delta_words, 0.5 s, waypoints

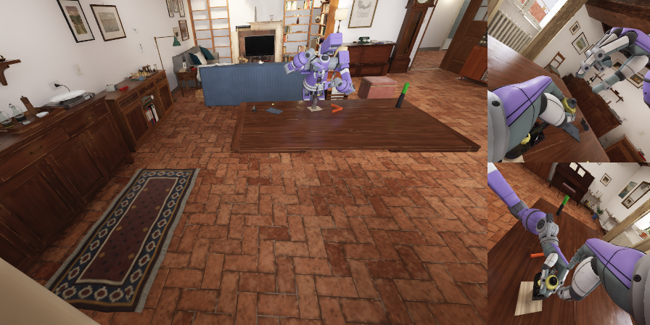R 655 507 1946, 0 100 0, 94 0 -33, 28, tips 15 17 124, 15 77 125, 6 44 74, -10 40 66. L 643 586 1965, -94 13 32, 33 2 95, 0, tips 17 -43 123, 16 -55 124, 7 -45 62, -10 -43 56. Base. Camera 1571, -3 59 81, 100 5 0

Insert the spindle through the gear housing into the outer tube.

R down 13t500500500i500500500m500500500r500500500 L down 11t502492497i501508497m500501501r500500500 B500500500
